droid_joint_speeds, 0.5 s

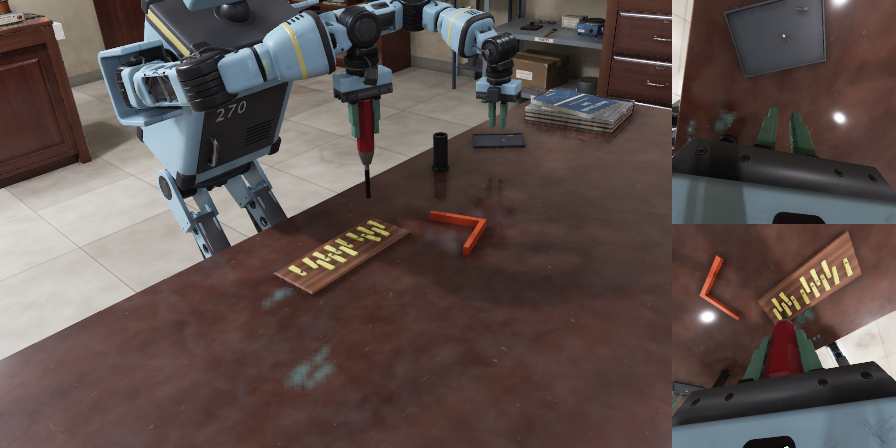R joints 129 9 -83 71 -83 102 -96, 554 -16 268, -1 0 -100, -35 -94 0, 33. L joints 137 70 -122 81 -84 77 113, 504 550 96, -1 4 -100, 97 23 0, 18. Torso joints 379. Base. Camera 1437 -889 731, -66 58 -48, 69 72 -8

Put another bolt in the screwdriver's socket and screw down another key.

[0.00, 0.00, 0.00, 0.00, 0.00, 0.00, 0.00, 1.00, -0.13, 0.15, 0.06, -0.29, 0.10, -0.06, 0.94, 0.88, -0.001, 0.000, 0.000, 0.000]
